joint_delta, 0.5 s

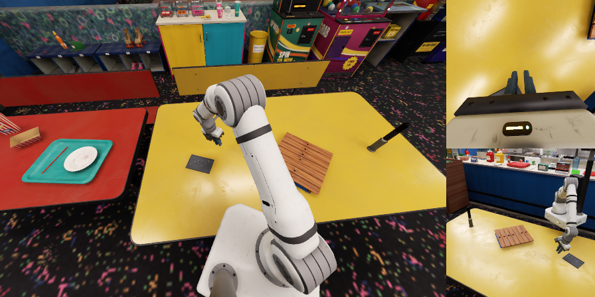R joints -51 49 90 -18 54 -107, 456 398 106, 8 -30 -95, -19 -94 28, 13. Torso joints 525. Base. Head 22 55. Camera -10 177 785, 53 22 -82, 38 -92 0

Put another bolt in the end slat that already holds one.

R440521474673438312500 B500500500 E500500
